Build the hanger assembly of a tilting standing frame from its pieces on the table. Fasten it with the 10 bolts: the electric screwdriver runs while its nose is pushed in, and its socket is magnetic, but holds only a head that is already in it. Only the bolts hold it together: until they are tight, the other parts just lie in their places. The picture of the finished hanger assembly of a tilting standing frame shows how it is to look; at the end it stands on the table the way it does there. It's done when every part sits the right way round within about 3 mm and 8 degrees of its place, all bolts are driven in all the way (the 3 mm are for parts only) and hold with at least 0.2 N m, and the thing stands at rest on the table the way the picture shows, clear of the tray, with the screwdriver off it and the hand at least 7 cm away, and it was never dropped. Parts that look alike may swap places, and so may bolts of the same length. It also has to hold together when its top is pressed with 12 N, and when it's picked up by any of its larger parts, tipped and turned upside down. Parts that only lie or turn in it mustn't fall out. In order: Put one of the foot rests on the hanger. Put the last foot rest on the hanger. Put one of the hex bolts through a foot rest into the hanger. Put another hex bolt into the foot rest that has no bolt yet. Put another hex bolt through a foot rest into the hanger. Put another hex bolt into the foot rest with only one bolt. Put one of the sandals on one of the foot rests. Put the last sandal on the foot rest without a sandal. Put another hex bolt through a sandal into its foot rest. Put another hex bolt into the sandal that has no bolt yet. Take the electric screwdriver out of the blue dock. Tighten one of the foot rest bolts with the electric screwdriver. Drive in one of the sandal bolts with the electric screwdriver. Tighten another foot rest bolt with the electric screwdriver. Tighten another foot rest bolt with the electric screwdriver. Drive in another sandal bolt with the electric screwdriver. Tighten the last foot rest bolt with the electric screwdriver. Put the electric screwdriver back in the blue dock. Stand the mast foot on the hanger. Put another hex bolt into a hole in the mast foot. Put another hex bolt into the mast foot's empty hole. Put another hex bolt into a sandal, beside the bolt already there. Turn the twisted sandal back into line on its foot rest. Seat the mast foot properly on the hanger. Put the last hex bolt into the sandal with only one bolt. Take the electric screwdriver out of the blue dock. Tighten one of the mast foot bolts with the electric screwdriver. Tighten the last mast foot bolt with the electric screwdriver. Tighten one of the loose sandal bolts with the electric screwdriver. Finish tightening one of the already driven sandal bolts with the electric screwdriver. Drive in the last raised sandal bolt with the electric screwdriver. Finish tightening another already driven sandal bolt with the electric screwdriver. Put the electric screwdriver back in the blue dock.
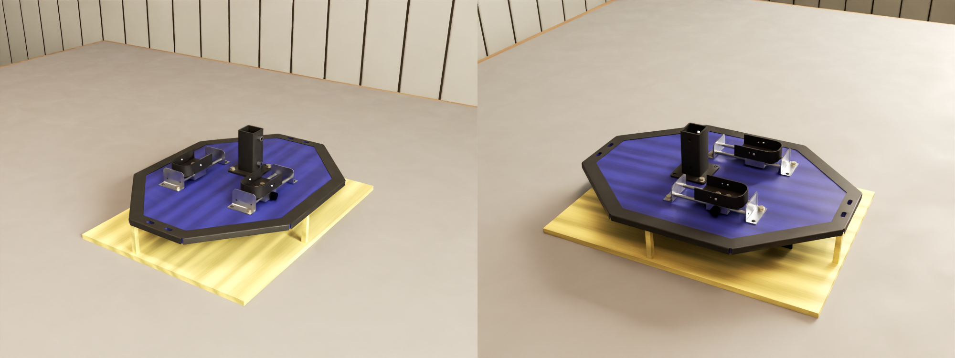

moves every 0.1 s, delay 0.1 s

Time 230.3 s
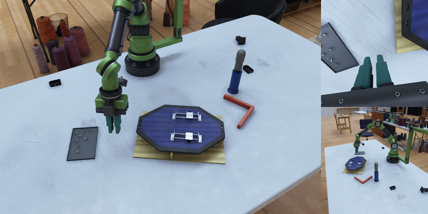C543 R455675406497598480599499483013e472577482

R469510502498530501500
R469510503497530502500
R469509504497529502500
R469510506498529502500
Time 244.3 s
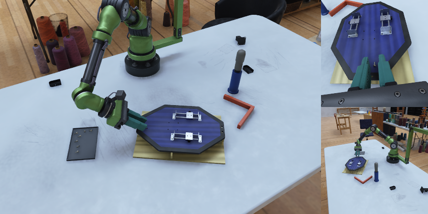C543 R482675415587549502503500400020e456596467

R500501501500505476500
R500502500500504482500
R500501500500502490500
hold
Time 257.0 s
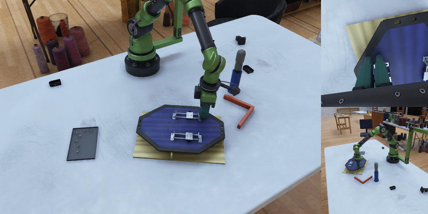C543 R535680432495600501491500400010e511582492

hold
hold
hold
hold
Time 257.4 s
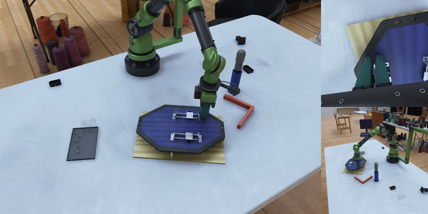C543 R535680432495600501491500400010e511582492

hold
hold
hold
hold
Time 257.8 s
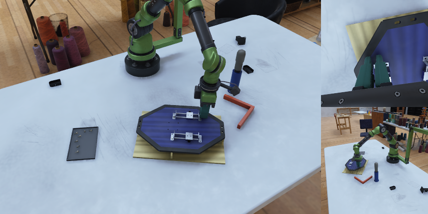C543 R535680432495600501491500400010e511582492

hold
hold
hold
hold
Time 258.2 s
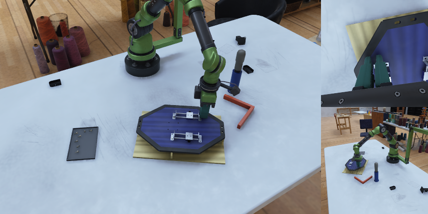C543 R535680432495600501491500400010e511582492

hold
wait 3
R499497500
R499492500
R500483501
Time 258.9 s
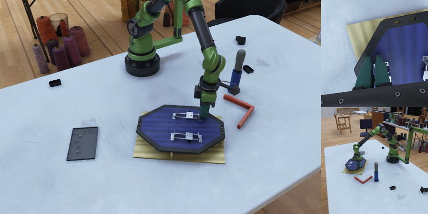C543 R535680432495600501491500400010e511582492

R500476501
R492476498500493500500
R480482496500484500500
R472490494500476501500
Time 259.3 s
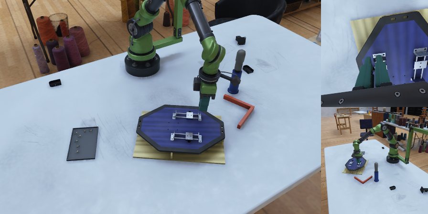C543 R531670431495600500502500400010e506577495

R469496493500472501503
R467499493500470501500
R467498493500470500500
R467498492500470500500
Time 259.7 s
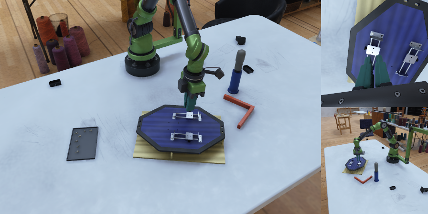C543 R519669428495600498539500408013e500575494

R467498492500470501500
R466499493500470501500
R466500493500470500500
R465502493500470500500
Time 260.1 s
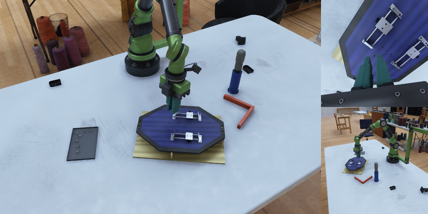C543 R505668425496600495575500434013e492572494

R466502492500470501500
R467502493500470501500
R466503495500470500500
R466504496500470500500
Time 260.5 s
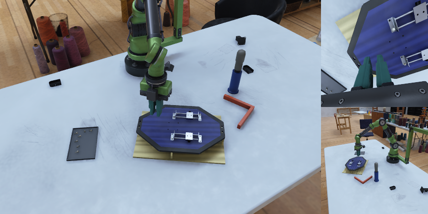C543 R490669422498600494596500473013e484572492

R466505495499470500500
R466506494499470500500
R466506493500470500500
R467506493500470500500
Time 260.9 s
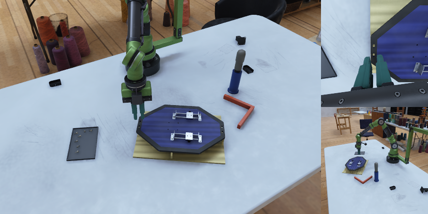C543 R475671420502600493599499517013e476572490

R466507494500470500500
R466509495499470500500
R466510495499470500500
R466510495499470500500
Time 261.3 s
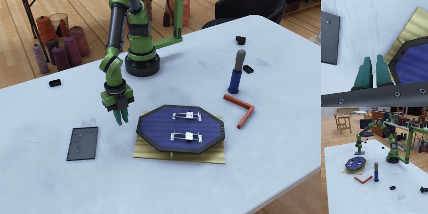C543 R461675417505600494582499557013e467575486

R466511495500469500500
R466511494500469500500
R466510494499470500500
R466510494499470500500e481515490
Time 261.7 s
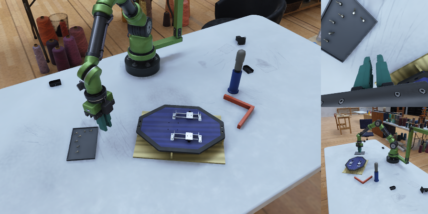C543 R446679414508600496548499588013e457580481

R466511494500470500500e486517487
R467512493500471500500e491518485
R468511494499472500500e491518486
R474509495499475500500e493515489
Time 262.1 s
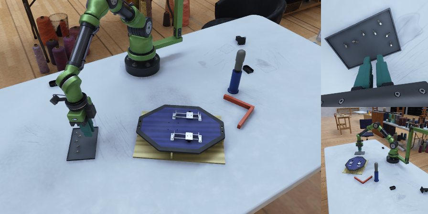C543 R430684411509600500502500600013e449589475

R479506497500481500500
R488503498500489500500
hold
hold
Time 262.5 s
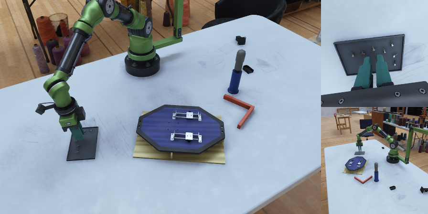C543 R424686410510600502483500599013e447592473

hold
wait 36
R502502500
R505506501500502500500
R507509502
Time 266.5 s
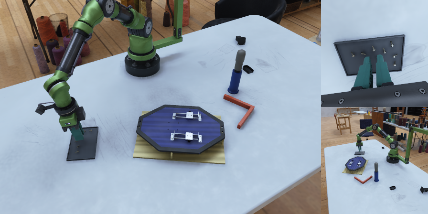C543 R424686410509600501484500599013e447592473

R506509501500502501500
R505508500
R502508501500501500500
R500506501
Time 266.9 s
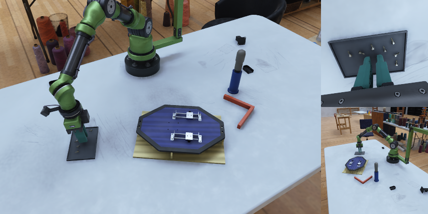C543 R427690411508600501486500599013e448593472

R497503500
R496500499
R495499499
R495500499
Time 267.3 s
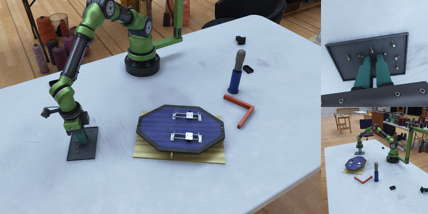C543 R426691411509600501487500599013e447594471

R495500500
R495500500
R495500500
R496501500
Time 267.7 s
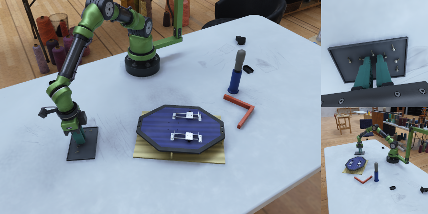C543 R424691411509600501487500599013e446594471

R497502500
hold
hold
R500500499500500500495
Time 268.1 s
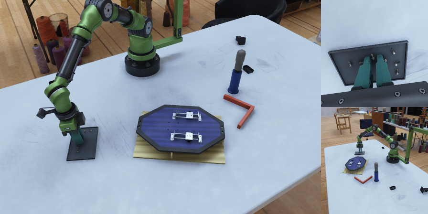C543 R423692411509600501487500599013e446595471

hold
R500501500500500500495
R500500500500500500497
hold
R500500500
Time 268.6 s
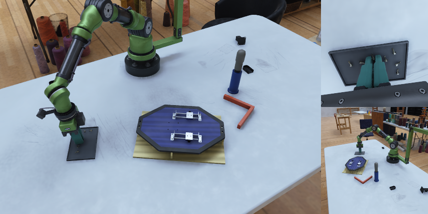C543 R423692411509600501487500599007e446595471

hold
hold
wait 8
R500499500
R501492500500501500500
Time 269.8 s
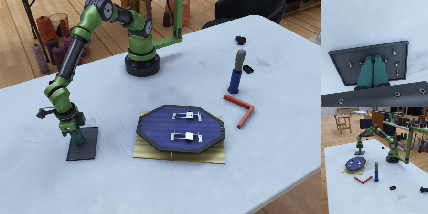C543 R423692411509600501487500599006e446595471

R502483501500503500500
R508482502500512500500
R515487503500522500500
R519492503500527500500
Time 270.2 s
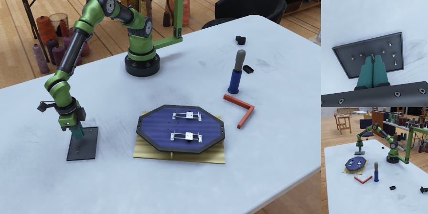C543 R426686411509600499504500600006e449590474

R519495503500528500500
R519496504500529500500
R519495504500529500500
R519496504500529500500
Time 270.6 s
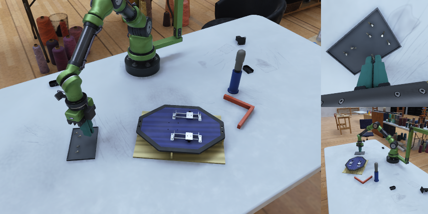C543 R433684413508600496541500591006e455586475

R520496504500529500500
R520496504501529500500
R519496504501529499500
R519496504500529499500
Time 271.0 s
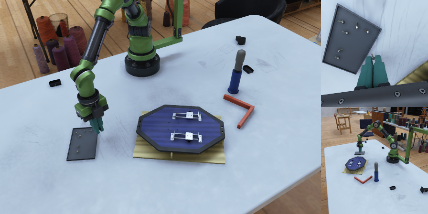C543 R442682414506600494575500566006e463582478

R519496504500529500500
R519496503500529500500e524494505
R519496503500529500500
R519495504500529500500
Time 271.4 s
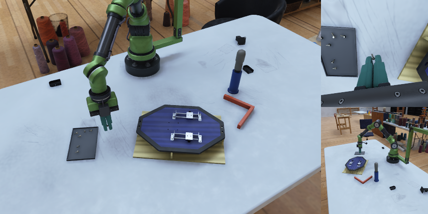C543 R450680416503600491596499528006e471579480

R519496504500529500500
R519497504501529500500
R519497505501529500500
R519496505500529500500
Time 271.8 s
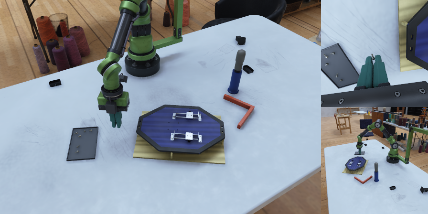C543 R458678418499600492599500485006e480577482

R519496505500529500500
R519496505500529500500
R518496505500529500500
R519496504500529500500
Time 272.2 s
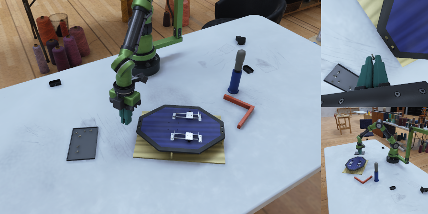C543 R466677420496600493584500445006e488576485

R520496504500529500500
R520496504500529500500
R519496504500529500500
R519497504500528500500
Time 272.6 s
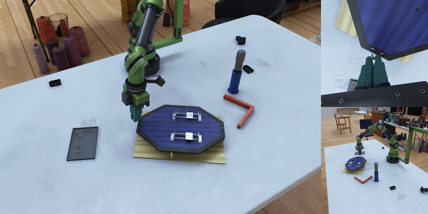C543 R475675422493600495553500415006e496577488

R519498504500527500500
R514502503500521500500
R508507502500513500500
R504507501500507500500
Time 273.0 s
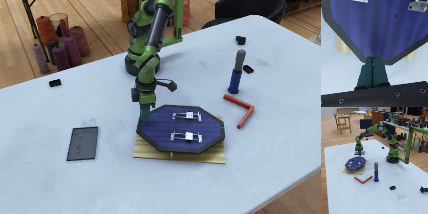C543 R482675423492600498521500402006e503579490

R501504501
hold
hold
hold
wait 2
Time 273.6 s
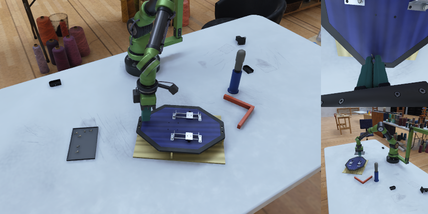C543 R482677424492600498517500401006e505580489

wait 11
R500501500
R501505501
R501508502
R501508502
R501506501
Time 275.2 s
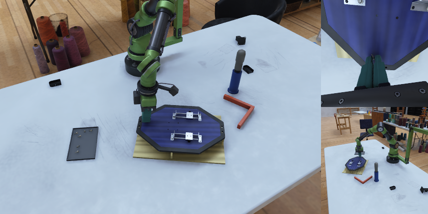C543 R482679424492600499517500401006e505581489

R500503500
R500501500500500499514
hold
hold
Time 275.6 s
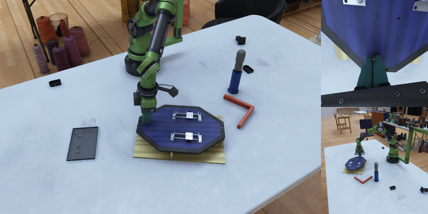C543 R483680424492600499517500401006e505581488

hold
hold
hold
hold
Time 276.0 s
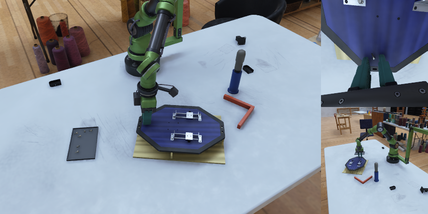C543 R483680424493600499517500401020e505581488

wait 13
R500500500500500499500
R501498500501499493500
R502496500503498485500
R503495500505498478500
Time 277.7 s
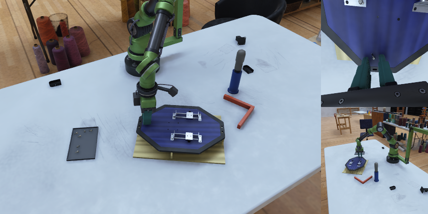C543 R483680424497600499518500402020e503580488

R504495501505497475500
R504495501506497472500
R504495501507496469500
R503496501508496468500
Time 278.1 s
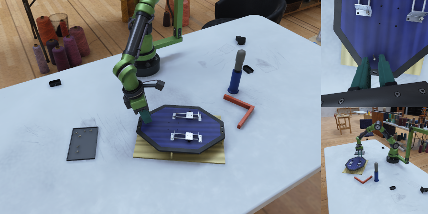C543 R484678425532595507522500402020e489580481

R503496500508497467500
R502497500508497467500
R502498501508497468500
R502499501509497471500
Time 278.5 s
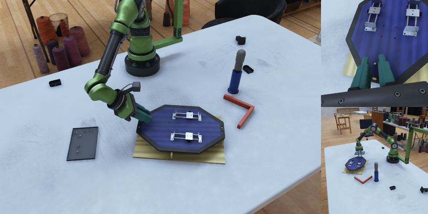C543 R485676425571568520527500404020e472590469

R502500500508497474500
R501501500507497477500
R500501500506498481500
R500501499504499489500
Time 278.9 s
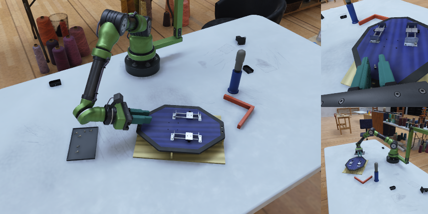C543 R486676425590533530532500405020e457605461

hold
hold
hold
hold
hold
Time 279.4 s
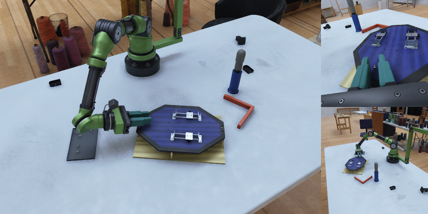C543 R486676424592523532532500405020e453610460

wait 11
R500500501
R501502502
R502503502
R502503502
R501503501
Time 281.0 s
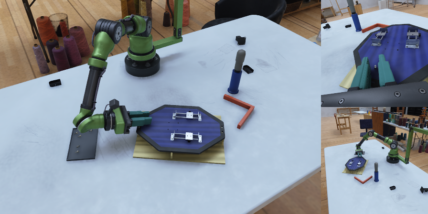C543 R486677425592523532532500405020e453610460

hold
R500500500
R500499500500500500480
hold
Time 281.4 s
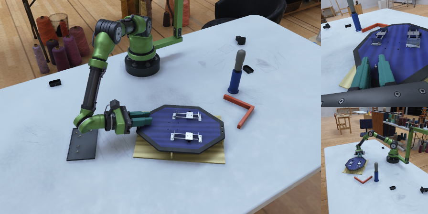C543 R486677425592523532532500405020e453610460

R500500500
hold
hold
hold
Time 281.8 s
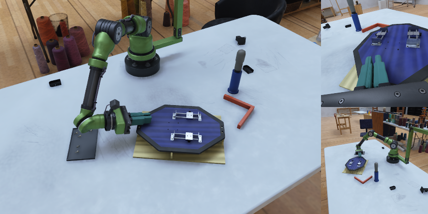C543 R486677425592523532532500405006e453610460

hold
hold
hold
hold
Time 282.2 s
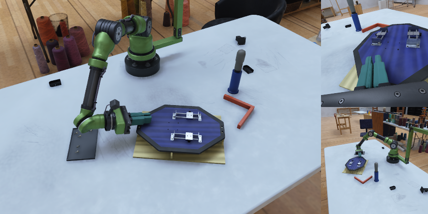C543 R486677425592523532532500405006e453610460

hold
hold
hold
hold
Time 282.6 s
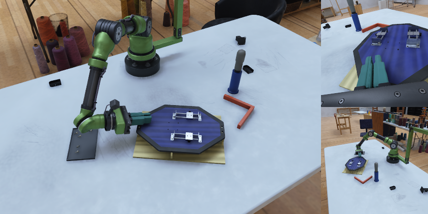C543 R486677425592523532532500405006e453610460

R502498499499500501500
R506492498498501505500
R514489495497503510500
R525492490495506518500
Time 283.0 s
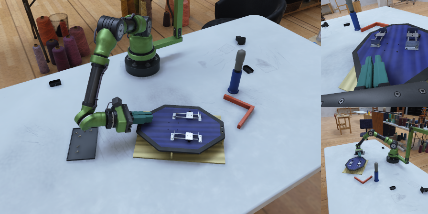C543 R489675424591531529531500405006e458604461

R532497487494508525500e557464514
R534500485493509528500
R535500485493509528500
R536499485495509529500
